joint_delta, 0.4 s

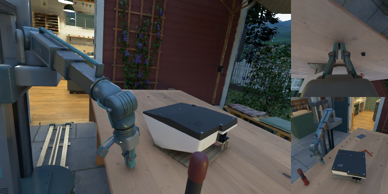R joints 63 77 99 153 15 -79 -97, 421 -587 784, 22 13 -97, -51 86 0, 6. Torso joints 668. Base. Camera 263 -1073 1163, 35 90 -26, 94 -34 10

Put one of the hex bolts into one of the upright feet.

R496500500499489504508520 B500500500
